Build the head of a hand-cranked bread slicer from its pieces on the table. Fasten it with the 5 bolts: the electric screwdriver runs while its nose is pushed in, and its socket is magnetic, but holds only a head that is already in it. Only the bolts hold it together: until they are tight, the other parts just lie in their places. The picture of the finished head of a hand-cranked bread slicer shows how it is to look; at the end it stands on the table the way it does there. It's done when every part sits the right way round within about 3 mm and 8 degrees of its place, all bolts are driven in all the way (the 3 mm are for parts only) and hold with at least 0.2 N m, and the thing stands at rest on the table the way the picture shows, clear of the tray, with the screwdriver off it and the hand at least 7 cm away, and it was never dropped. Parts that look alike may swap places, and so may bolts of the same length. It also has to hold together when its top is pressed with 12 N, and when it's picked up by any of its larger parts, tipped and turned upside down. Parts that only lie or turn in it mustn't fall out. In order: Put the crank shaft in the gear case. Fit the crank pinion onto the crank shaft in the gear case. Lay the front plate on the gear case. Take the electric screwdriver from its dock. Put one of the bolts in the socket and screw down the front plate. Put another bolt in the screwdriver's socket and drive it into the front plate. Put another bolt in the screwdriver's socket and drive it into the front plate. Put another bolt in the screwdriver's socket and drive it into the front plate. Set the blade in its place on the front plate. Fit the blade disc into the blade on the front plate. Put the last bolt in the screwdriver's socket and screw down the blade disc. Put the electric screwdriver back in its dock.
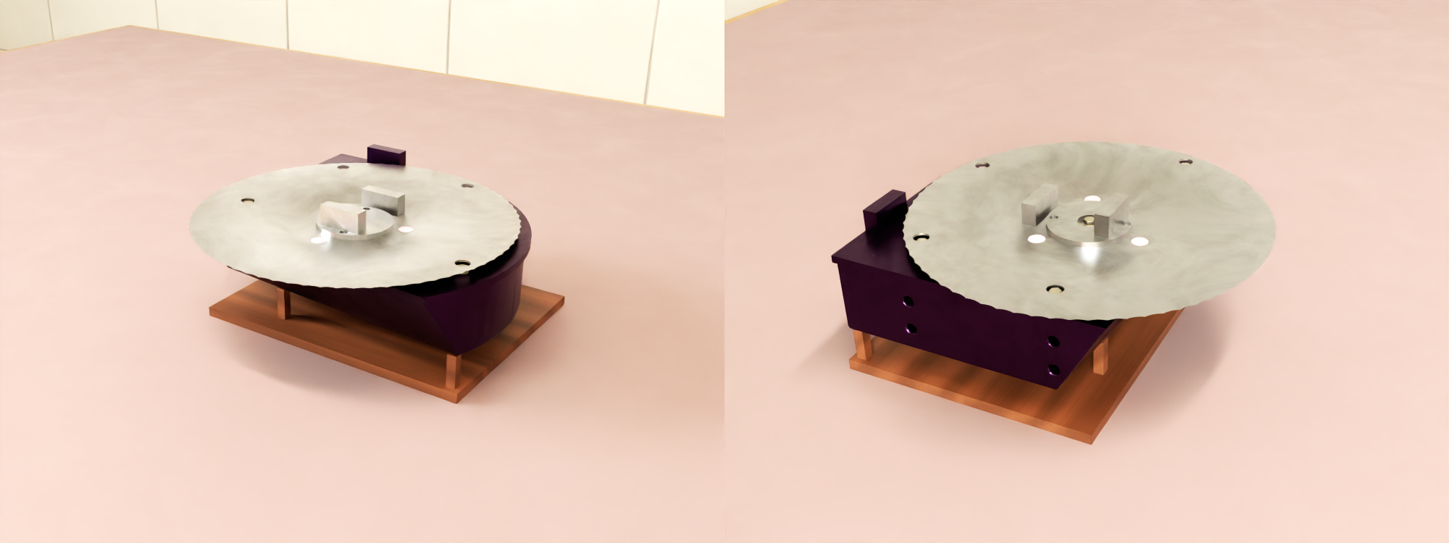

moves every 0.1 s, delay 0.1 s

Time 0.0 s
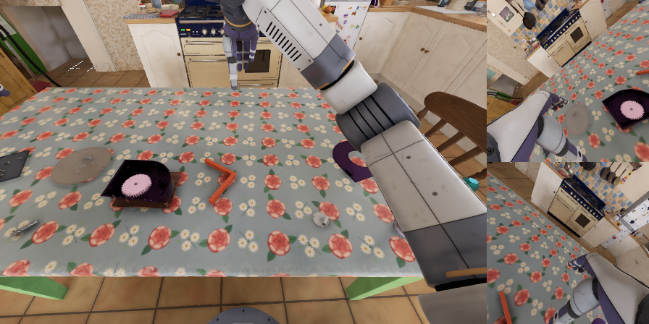C547 R494550374500600500500500600096t515488623i521606624m504606625r487607622l472604602e557548321 L381543323500600500500500400096t515512623i521394624m504394625r487393622l472396602e359544237

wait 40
R500499500 L500499500
R500495500 L500495500
R500488500e500488500 L500488500e500488500
R500481500e501480500 L500481500e499483502
R500475500e501474500 L500475500e499477502
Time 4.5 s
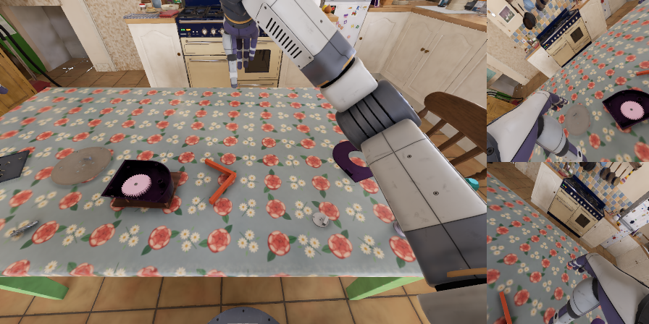C547 R494549374500600500500500600096t515488623i521606624m504606625r487607622l472604602e557547321 L381542323500600499500499400096t515512623i521394624m504394625r487393622l472396602e360542236

R500472499e501471500 L500472500e499472501
R500468500e500468500 L500468500e499469500
R500465500e500466501 L500466500e499466500
R500466500e500467501 L500466500e499466500
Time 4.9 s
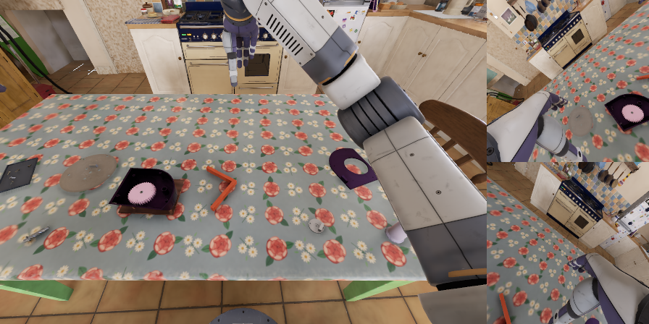C547 R494547374500600500500500600096t515488623i521606624m504606625r487607622l472604602e557545320 L381540323500600500500500400096t515512623i521394624m504394625r487393622l472396602e360541237

R500468500e501468501 L500468500e498468500
R500471500e501471502 L500471500e497471500
R500476500e501476503 L500476500e496475500
R500482500e501482503 L500482500e496481500
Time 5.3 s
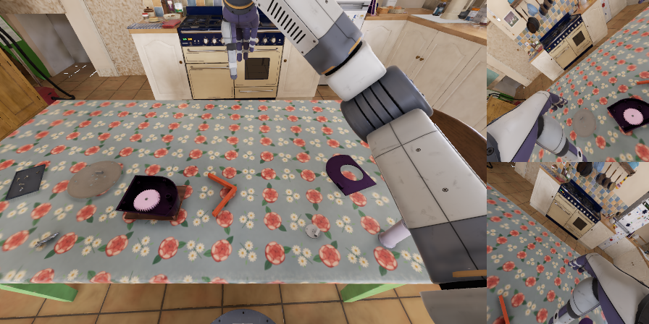C547 R494543374500600500500500600096t515488623i521606624m504606625r487607622l472604602e557541320 L381536323500600500500500400096t515512623i521394624m504394625r487393622l472396602e360537237

R500489500 L500489500
hold
hold
hold
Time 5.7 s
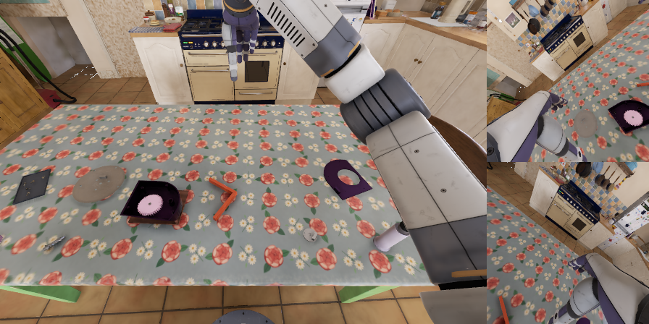C547 R494544374500600500500500600096t515488623i521606624m504606625r487607622l472604602e557542320 L381537323500600500500500400096t515512623i521394624m504394625r487393622l472396602e360538237

R500499500 L500499500
hold
L500499500
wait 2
L499502500
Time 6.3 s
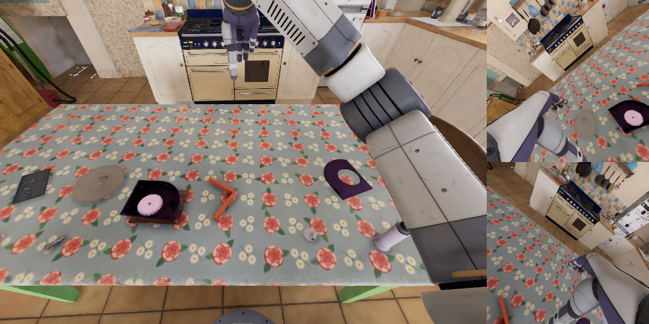C547 R494544374500600500500500600096t515488623i521606624m504606625r487607622l472604602e557542320 L381537323500600500500500400096t515512623i521394624m504394625r487393622l472396602e360538236

L497505500500499499500
L495509501500497498500e499508499
L494513502499497498500
L494517503499497498500e498513500
